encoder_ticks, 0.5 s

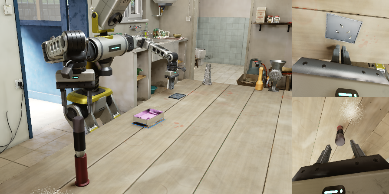R joints 111 70 -98 41 -94 103 21, 396 -653 261, 0 -1 -100, -78 -62 0, 61. L joints 96 105 -116 119 -101 74 8, 262 459 59, 1 1 -100, -14 -99 -1, 7. Torso joints 373. Base. Camera 967 -1302 553, -44 85 -29, 89 46 1
3311,2841,928,2512,976,3217,2290,61,3145,3246,732,3405,895,2892,2142,7,373,0,0,2048

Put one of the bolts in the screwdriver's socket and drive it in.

3209,2876,928,2564,1026,3125,2316,60,3105,3199,742,3365,910,2848,1806,9,373,0,0,2048
